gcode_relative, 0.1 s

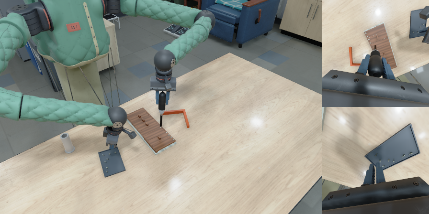R 674 -175 816, -24 -13 -96, 74 -66 -10, 6. L 728 85 979, 0 -8 -100, -64 -77 6, 32. Base. Camera 1422 -450 1693, -61 46 -65, 62 78 -2

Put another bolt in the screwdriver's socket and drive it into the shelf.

T1 G91 G1 X-2.7 Y-7.4 Z-6.0 A-2.1 B0.0 C-1.4 S8.1
T2 G91 G1 X0.9 Y3.1 Z-8.1 A1.0 B0.2 C2.1 S0.0
